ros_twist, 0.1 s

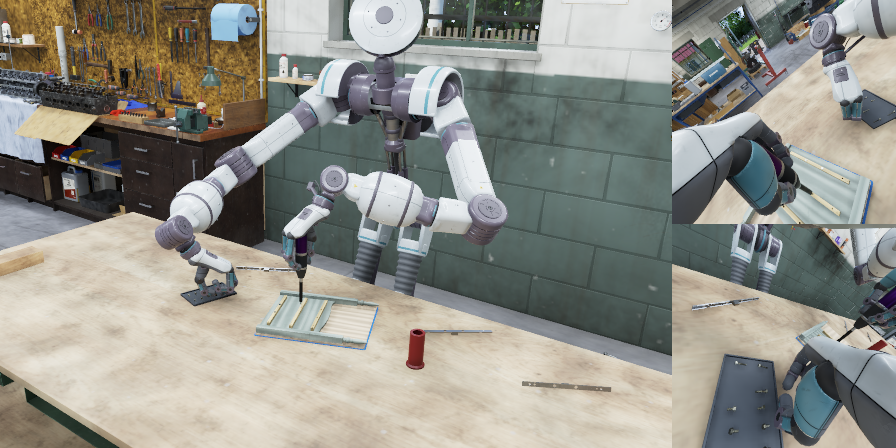R 726 -177 777, 0 0 -100, -71 71 0, 0, tips 24 44 133, 27 73 136, 9 54 93. L 644 77 933, -4 1 -100, -98 21 4, 23, tips 20 -30 153, 33 -73 154, 9 -75 154. Base. Camera 1916 1053 1608, -78 -53 -33, -56 82 3

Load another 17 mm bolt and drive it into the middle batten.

right_twist: {linear: {x: 0.000, y: 0.000, z: 0.000}, angular: {x: 0.00, y: 0.00, z: 0.00}}
right_gripper: {position: 0.000}
right_thumb: {thumb_x: 0.000, thumb_y: 0.000, thumb_z: 0.000}
right_index: {index_x: 0.000, index_y: 0.000, index_z: 0.000}
right_middle: {middle_x: 0.000, middle_y: 0.000, middle_z: 0.000}
left_twist: {linear: {x: 0.000, y: 0.000, z: 0.000}, angular: {x: 0.00, y: 0.00, z: 0.00}}
left_gripper: {position: 0.008}
left_thumb: {thumb_x: 0.000, thumb_y: 0.000, thumb_z: 0.000}
left_index: {index_x: 0.000, index_y: 0.000, index_z: 0.000}
left_middle: {middle_x: 0.000, middle_y: 0.000, middle_z: 0.000}
cmd_vel: {linear: {x: 0.000, y: 0.000}, angular: {z: 0.00}}
